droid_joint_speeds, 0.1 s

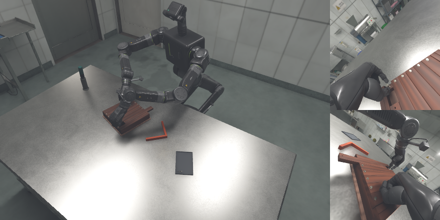R joints 82 24 -88 91 46 -32 35, 572 74 36, 22 28 -93, 60 72 36, 0, tips 34 68 98, 21 43 63, 5 40 64, -10 38 59, -22 37 55. L joints 74 23 -47 61 35 -73 30, 721 222 60, 0 0 -100, -100 -9 0, 4, tips 13 -33 124, 18 -59 126, 7 -45 70, -10 -41 62, -22 -41 56. Torso joints 190. Base. Camera 1042 1152 1059, -43 -59 -68, -81 59 1

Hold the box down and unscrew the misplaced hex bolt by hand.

[0.00, 0.00, 0.00, 0.00, 0.00, 0.00, 0.00, 1.00, 0.000, 0.000, 0.000, 0.000, 0.000, 0.000, 0.000, 0.000, 0.000, 0.000, 0.000, 0.000, 0.000, 0.000, 0.000, 0.00, 0.00, 0.00, 0.00, 0.00, 0.00, 0.00, 0.99, -0.014, -0.023, 0.000, 0.013, 0.021, 0.001, 0.000, 0.000, 0.000, 0.000, 0.000, 0.000, 0.000, 0.000, 0.000, 0.000, 0.000, 0.000, 0.00]
